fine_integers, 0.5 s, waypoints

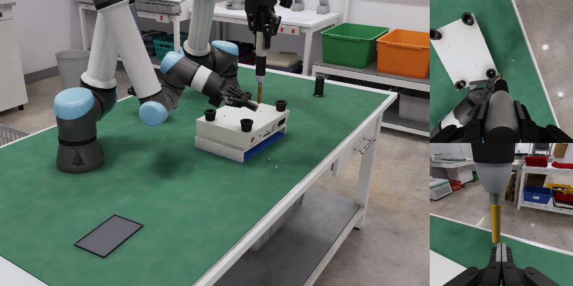R 498 -107 198, 86 31 -41, 34 -94 0, 0. L 521 -94 398, 0 0 -100, 91 -40 0, 34. Camera 1165 -1285 704, -51 75 -43, 83 56 1
49815,-10727,19828,-24513,-4325,-15966,0,52106,-9432,39807,-26303,-17135,-74,3443

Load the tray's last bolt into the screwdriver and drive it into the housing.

49733,-10792,19825,-24506,-4287,-15925,0,52015,-8753,40346,-26612,-16755,-190,2462
